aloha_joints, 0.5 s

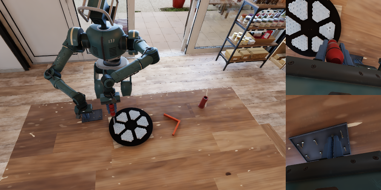R joints 61 25 -76 83 -115 88 43, 491 -106 15, 0 0 -100, 21 -98 0, 4. L joints 108 24 -111 85 -87 73 -106, 558 111 203, 25 6 -97, 24 -97 1, 30. Torso joints 361. Base. Camera 1100 282 983, -66 1 -75, -2 100 4
[1.882, 0.413, -1.936, 1.492, -1.517, 1.282, -1.844, 0.27, 1.073, 0.437, -1.325, 1.449, -2.014, 1.535, 0.756, 0.04, 0.361, 0.000, 0.000, 0.000]

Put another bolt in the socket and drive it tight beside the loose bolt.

[1.876, 0.411, -1.940, 1.487, -1.517, 1.281, -1.848, 0.00, 1.075, 0.429, -1.326, 1.433, -2.015, 1.532, 0.749, 0.00, 0.361, 0.000, 0.000, 0.000]
